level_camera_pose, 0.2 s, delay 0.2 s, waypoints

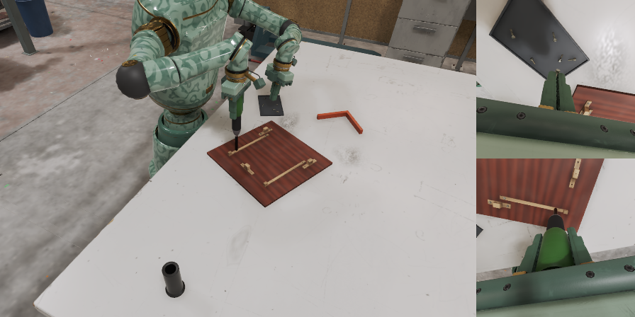R -3 613 889, -1 100 0, -44 0 -90, 36. L 144 726 1155, -17 98 -10, 58 2 -82, 2. Base. Camera 792, 0 68 74, 100 0 0
R499653472499600500456500410036 L536681539483598490558502418002 B500500500

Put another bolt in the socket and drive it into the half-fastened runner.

R499654472500600502456502410001 L537682533477596486585513449000
